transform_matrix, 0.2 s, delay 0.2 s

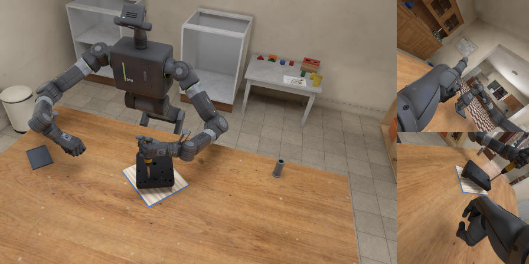R 494 -135 103, 0 0 -100, -27 96 0, 4, tips 18 33 106, 18 60 108, 7 43 75, -10 40 66, -21 39 59. L 490 182 301, -23 -97 10, -96 22 -17, 0, tips 65 -95 79, 21 -34 64, 6 -30 59, -11 -27 54, -29 -43 71. Base. Camera 1317 625 1126, -75 -17 -65, -27 96 7
right matrix: -0.964 -0.265 0.000 0.494 -0.265 0.964 -0.001 -0.135 0.000 -0.001 -1.000 0.103; gripper: 0.004; thumb: 0.018 0.033 0.106; index: 0.018 0.060 0.108; middle: 0.007 0.043 0.075; ring: -0.010 0.040 0.066; little: -0.021 0.039 0.059
left matrix: -0.142 -0.962 -0.235 0.490 0.136 0.216 -0.967 0.182 0.980 -0.169 0.100 0.301; gripper: 0.000; thumb: 0.065 -0.095 0.079; index: 0.021 -0.034 0.064; middle: 0.006 -0.030 0.059; ring: -0.011 -0.027 0.054; little: -0.029 -0.043 0.071
base: 0.000 0.000 0.000

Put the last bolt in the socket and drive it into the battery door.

right matrix: -0.964 -0.265 0.001 0.494 -0.265 0.964 -0.001 -0.135 0.000 -0.001 -1.000 0.103; thumb: 0.018 0.033 0.107; index: 0.019 0.060 0.108; middle: 0.007 0.043 0.074
left matrix: -0.144 -0.961 -0.235 0.490 0.131 0.217 -0.967 0.181 0.981 -0.170 0.095 0.299; gripper: 0.001; thumb: 0.064 -0.096 0.079; index: 0.021 -0.035 0.062; middle: 0.005 -0.033 0.058; ring: -0.011 -0.029 0.050; little: -0.029 -0.043 0.070
